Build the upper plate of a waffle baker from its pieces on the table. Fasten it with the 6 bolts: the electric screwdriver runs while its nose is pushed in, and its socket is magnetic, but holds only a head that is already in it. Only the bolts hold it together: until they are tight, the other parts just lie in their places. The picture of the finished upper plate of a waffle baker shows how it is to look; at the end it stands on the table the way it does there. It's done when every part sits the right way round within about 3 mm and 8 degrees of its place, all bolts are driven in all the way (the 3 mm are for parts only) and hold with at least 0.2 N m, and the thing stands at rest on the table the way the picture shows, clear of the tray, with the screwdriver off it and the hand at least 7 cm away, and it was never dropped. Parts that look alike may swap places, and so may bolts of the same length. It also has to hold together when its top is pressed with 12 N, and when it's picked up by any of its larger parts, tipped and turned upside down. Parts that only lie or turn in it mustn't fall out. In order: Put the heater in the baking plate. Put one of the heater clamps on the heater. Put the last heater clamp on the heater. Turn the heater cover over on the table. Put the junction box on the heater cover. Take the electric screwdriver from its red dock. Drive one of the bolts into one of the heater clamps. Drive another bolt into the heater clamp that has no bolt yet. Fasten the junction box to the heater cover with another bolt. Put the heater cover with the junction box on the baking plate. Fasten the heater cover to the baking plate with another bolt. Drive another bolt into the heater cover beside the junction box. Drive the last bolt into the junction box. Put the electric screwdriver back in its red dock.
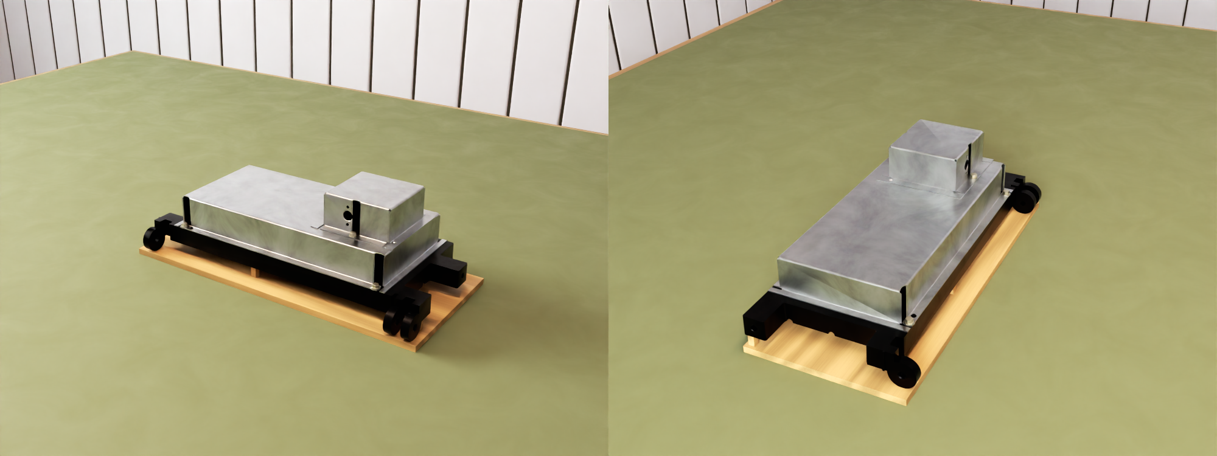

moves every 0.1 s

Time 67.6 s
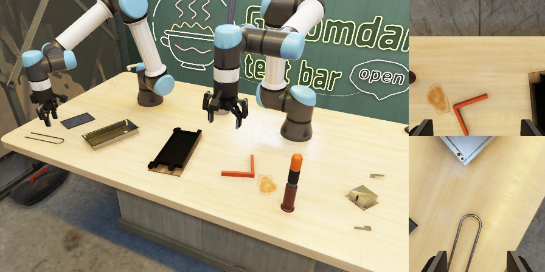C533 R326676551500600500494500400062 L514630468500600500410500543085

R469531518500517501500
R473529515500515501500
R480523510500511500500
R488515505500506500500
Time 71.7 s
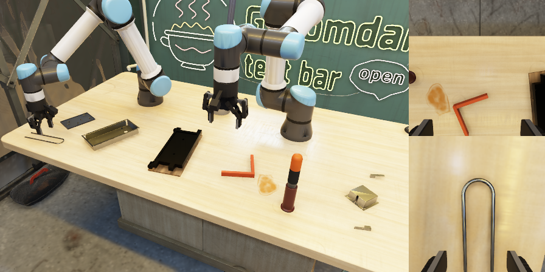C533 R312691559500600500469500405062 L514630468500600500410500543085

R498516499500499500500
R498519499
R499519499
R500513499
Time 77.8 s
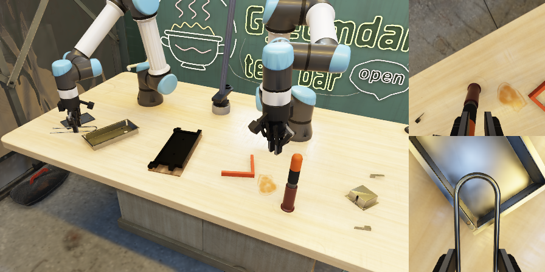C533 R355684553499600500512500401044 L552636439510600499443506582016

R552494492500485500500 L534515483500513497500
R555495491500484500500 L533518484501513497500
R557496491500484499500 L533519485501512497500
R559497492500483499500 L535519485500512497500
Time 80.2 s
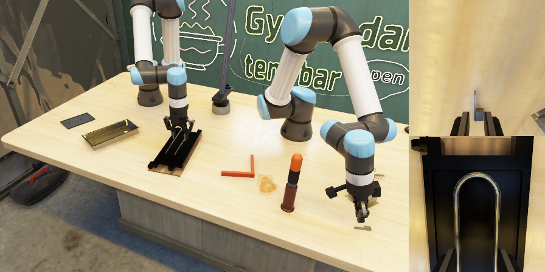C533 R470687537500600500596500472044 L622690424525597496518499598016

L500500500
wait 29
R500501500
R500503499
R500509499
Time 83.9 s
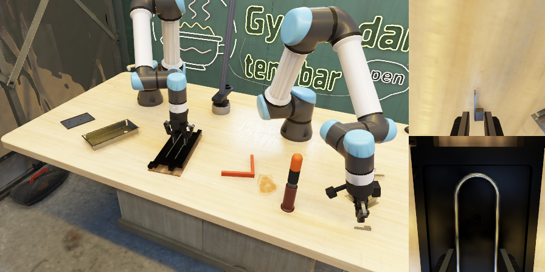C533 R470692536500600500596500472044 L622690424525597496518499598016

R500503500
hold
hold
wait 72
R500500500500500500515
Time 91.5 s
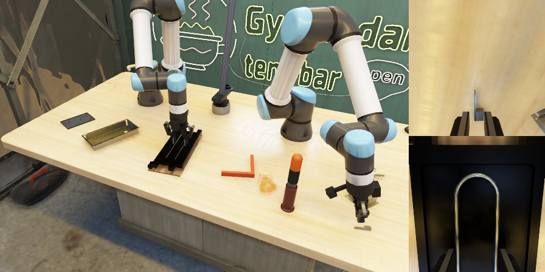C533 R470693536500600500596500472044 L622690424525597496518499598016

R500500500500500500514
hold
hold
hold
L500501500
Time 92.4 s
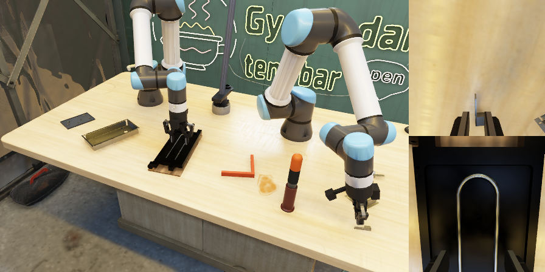C533 R470691536500600500596500472058 L622693424525597496519499598016

R502481499 L500516499
R502483499 L500513499
R500491500 L500508499
R500497500 L500505499
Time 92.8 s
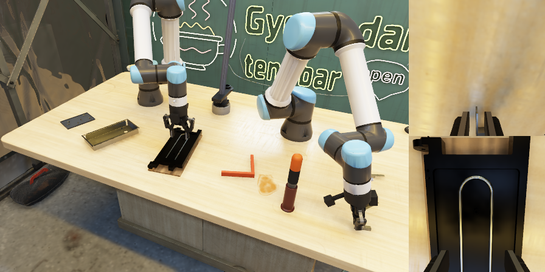C533 R470685536500600500596500472058 L622698423525597496519499598016

R500499500 L500503499
L499502500
hold
hold
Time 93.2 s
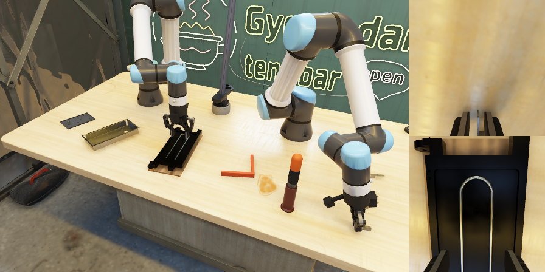C533 R470685536500600500596500472058 L622699423525597496519499598016

L500500500500500500484
hold
hold
hold
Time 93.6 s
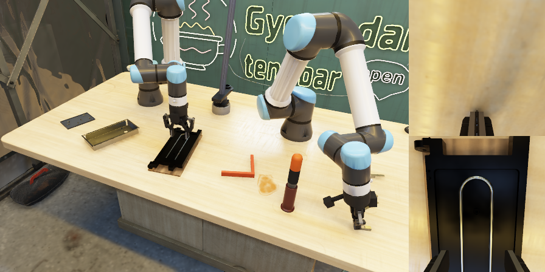C533 R470685536500600500596500472058 L622699423525597496519499598000

hold
hold
hold
hold
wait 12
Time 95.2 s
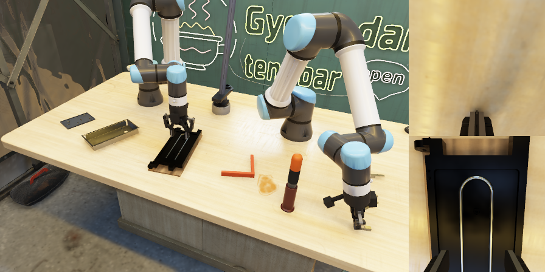C533 R470685536500600500596500472058 L622699423525597496519499598000

hold
R500500500500499500500 L501498500
R502498499499497499500 L501494501
R507495498497492499500 L500485502
R512492496495486499462 L498478507501499500500
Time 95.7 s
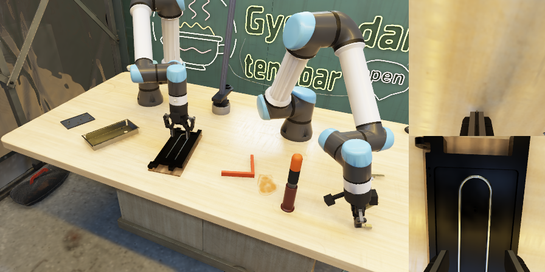C533 R472684536501600498598499478058 L622696424525597496519500598000

R516489495493481499500 L497476517502498501500
R520487493492477499500 L496479529503496502500
R522486493491474500500 L495484540505495503500
R522486492490473501500 L492487547507494503500
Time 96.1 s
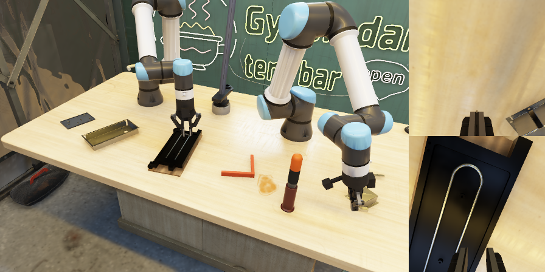C533 R480678533504599487599498512020 L620687436523597501514496599000

R522486492490474501500 L487489550508493503500
R521486492490474502500 L480489551509492504500
R520486492489474503500 L473487550509491504500
R521485492489474503500 L468485548510490504500
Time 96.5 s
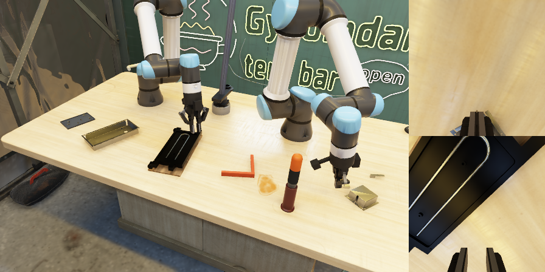C533 R489672529508596475587506550020 L612682457517598513503486599000

R522484491488474504500 L465486546511490504500
R521484492488476506500 L464489540512490504500
R521485493488475507500 L460489537511490504500
R522485493488475507500 L459487534511491504500
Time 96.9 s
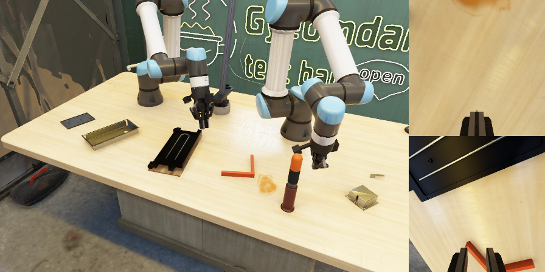C533 R499665526512592462560524576020 L596677476509595529489472595000

R523486493487476508500 L459486531511491503500
R523487493487477508500 L458487528512491503500
R522487492487477509500 L455487526512491503500
R523486492486477510500 L452487525512490503500
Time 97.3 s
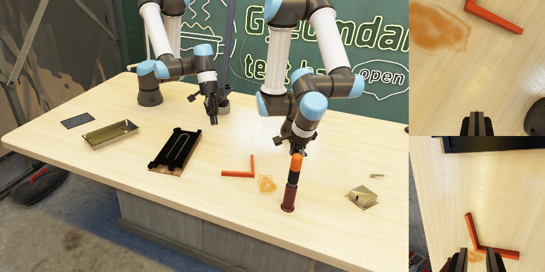C533 R509659522516585450526545585020 L578671488501590544479457588000

R523485492486478511500 L450486523512490502500
R522485491486479512500 L449486519512491502500
R520485491486479512500 L448485513512491502500
R520487491487480512500 L445485509512491502500
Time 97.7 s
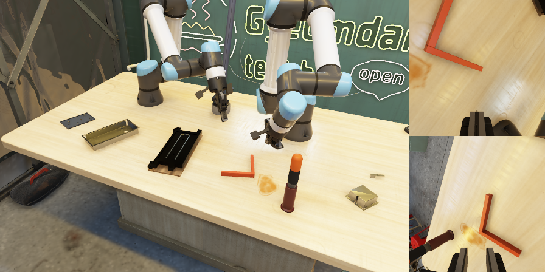C533 R518652519520577439488563576020 L556664497493581558468443576000

R519490491488483512500 L445489504511492502500
R517494492489486510500 L446492499510493502500
R513497493492490507500 L449492493509493502500
R508499494495494504500 L458492491508494501500
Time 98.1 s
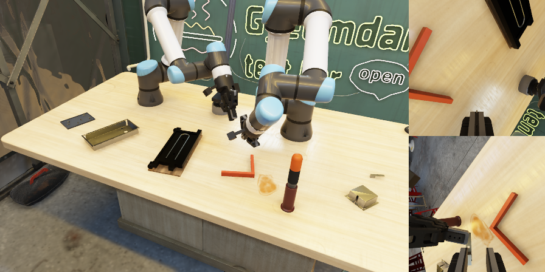C533 R525649515522570432463570561020 L533660497486572568462433564000

R505501496497497502500 L471495494506496501500
L483498497
R501500499
hold
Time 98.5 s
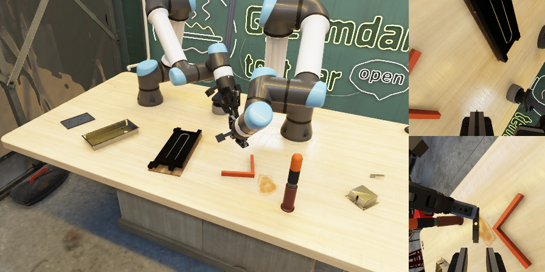C533 R527649514522569431460571558020 L524658495483569571460430559000

hold
L499500500
hold
hold
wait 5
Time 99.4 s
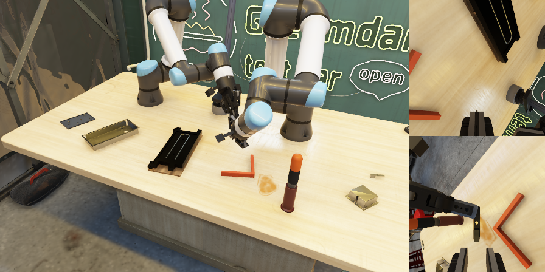C533 R527649514522569431460571558020 L524658495483569571460430559000

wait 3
R501502498
R502504496
R503509491
R504513487
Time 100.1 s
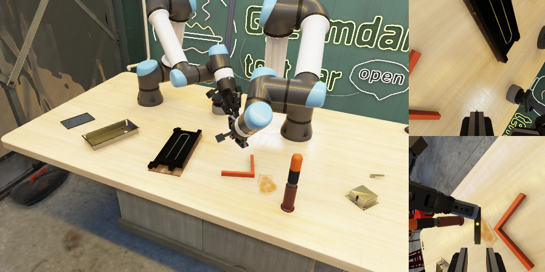C533 R528651512522569431460571558020 L524658495483569571460430559000

R504515486
R503512488
R502510490
R502506493
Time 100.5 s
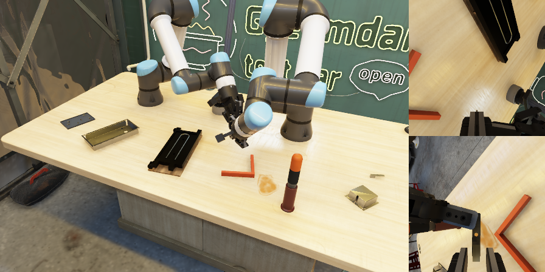C533 R529657506522569431460571558020 L524658495483569571460430559000

R501503496
hold
hold
hold
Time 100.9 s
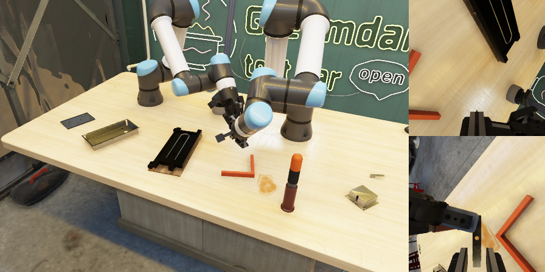C533 R529658505522569431460571558020 L524658495483569571460430559000

R501500500500500500480
hold
R500500500 L500500500
hold
hold
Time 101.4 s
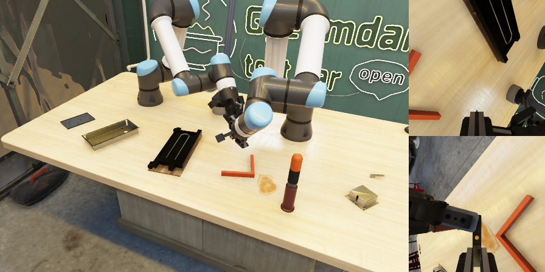C533 R529657505522569431460571558006 L524658495483569571460430559000

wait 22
L500500500501500500514
L500500500501500500507
L500500500500500500500
hold
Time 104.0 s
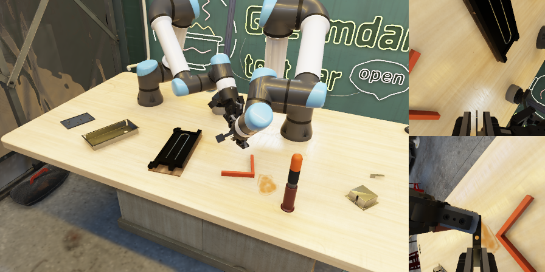C533 R529657505522569431460571558006 L524658495483568571460429558013

hold
L500499499
L501497497
L503492492
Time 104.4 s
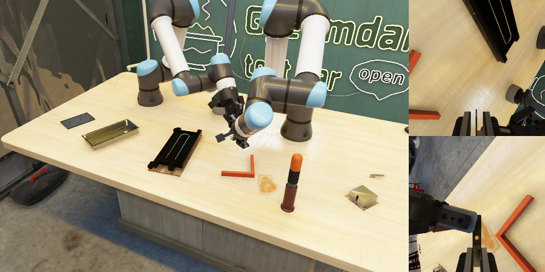C533 R529657505522569431460571558006 L524658495483568571460429558013

R500499502 L507487487500498499500
R498496506501501500500 L516486485500495496500
R494494511502502500500 L526488485499492494500
R485498518506504500500 L537492490499487491500
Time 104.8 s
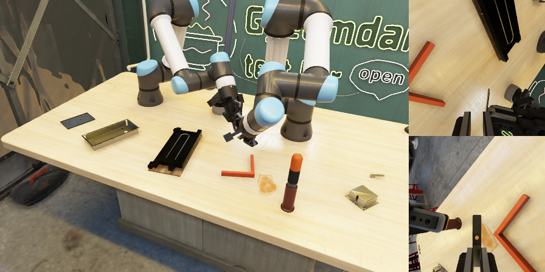C533 R528656508522570432461570560006 L531652489481570569452432556013

R477505523511508500500 L544497496499482488500
R469512526516512500500 L552502499499478486500
R464517527520515500500 L555505499499477486509
R462520526521516501500 L556507500500476486500
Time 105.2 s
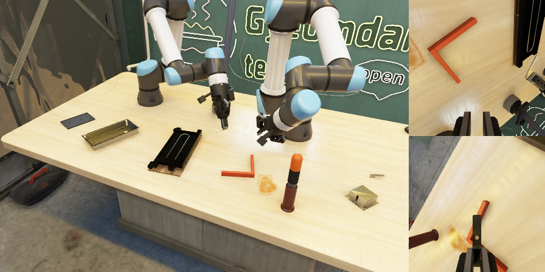C533 R516661519512583445473556578006 L553653487474575561426444537013

R462521525521517502500 L558509501500476486500
R460521525521518504500 L559510501500476486500
R461520525520518505500 L556511501500476487500
R460521526519519506500 L556512501501476488500
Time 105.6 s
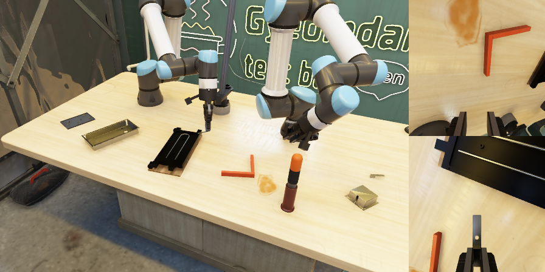C533 R499670530498595470494530595006 L578657488467580551409460505022

R462522526518519506500 L554513501501478490500
R463523526517519507500 L551512500501478490500
R465522525515517508500 L550511499502478491500
R473519519512513507500 L549511499502478492500
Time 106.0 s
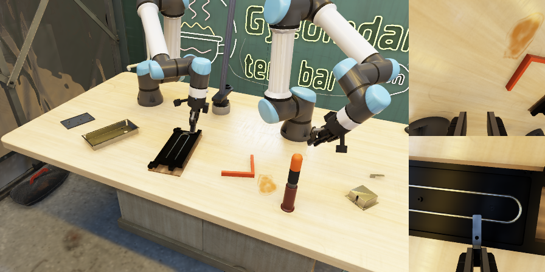C533 R483680541484599496519507598006 L601662488462583540408472471022

R481517513508509505500 L550513500503478492500
R490511507504505503500 L549514501503477493500
R497505502502502501500 L550515500503476494500
R500502500 L554516500504475494500
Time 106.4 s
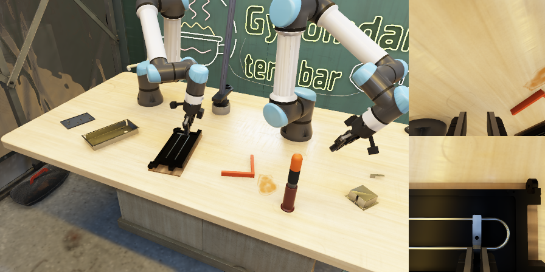C533 R478685545480598505528500596006 L622668488457585530422482439022

R500501500 L556516499504474494500
L558518498504473495500
L557520498505474496500
L556522500505474497500
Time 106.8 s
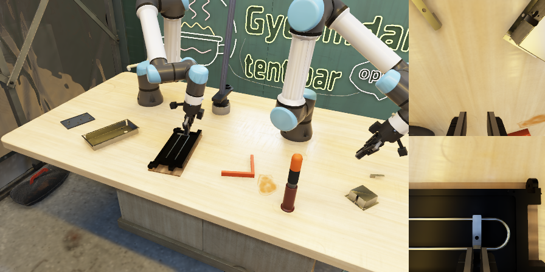C533 R478685545480598506528500596006 L647675487453586518452492413022

L552521500504476498500
L546521501504479498500
L540521501504482499500
L529519500502487499500
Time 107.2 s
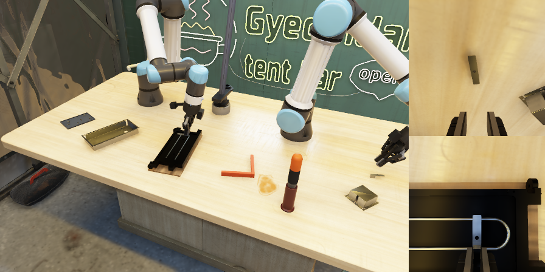C533 R478685545480598506528500596006 L668684488450586508483499402022

L519517500501492499500
L510511499501496499500
L503506499
hold
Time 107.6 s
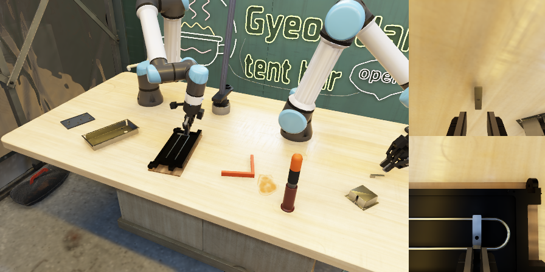C533 R478685545480598506528500596006 L673690488450586505491501400022

hold
hold
hold
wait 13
R500501500
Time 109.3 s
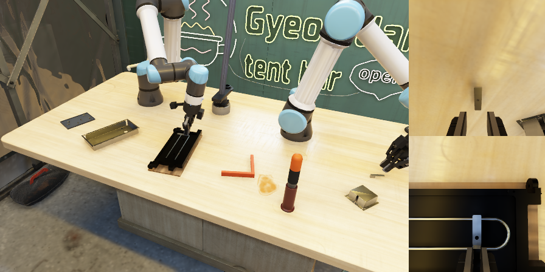C533 R478685545480598506528500596006 L673690488450586505490500400022

R500502500
R501506500
R501509500
R500510500
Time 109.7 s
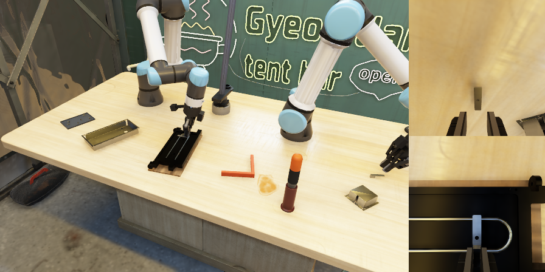C533 R478688545480598506528500596006 L673690488450586505490500400022

R500507500
R500505499
hold
R500501500
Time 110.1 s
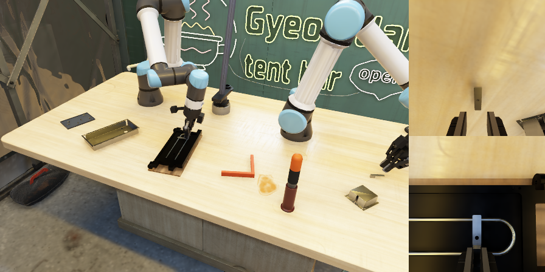C533 R478690545480598506528500596006 L673690488450586505490500400022

R500500500500500500515
R500500500500500500510
hold
hold
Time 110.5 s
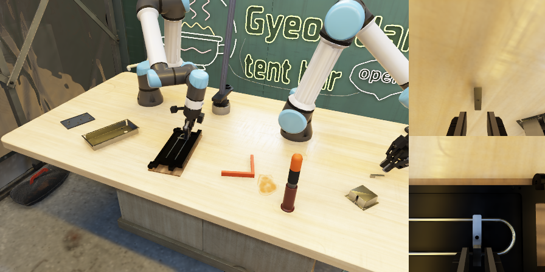C533 R478690545480598506528500596016 L673690488450586505490500400022

hold
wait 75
R500499500 L500502500
R500495501 L500505499
R499489500 L501511499
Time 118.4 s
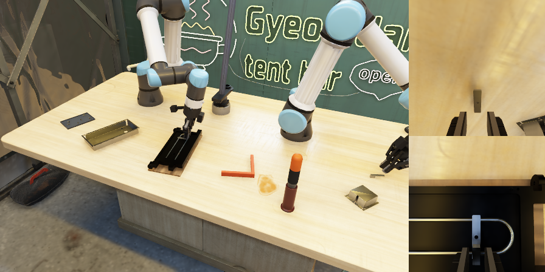C533 R478688545480598506528500596016 L673691487450586505490500400022

R499485500 L501516500
R499484500 L500518501499499500500
R500488500 L500516500
R500494500 L501511499
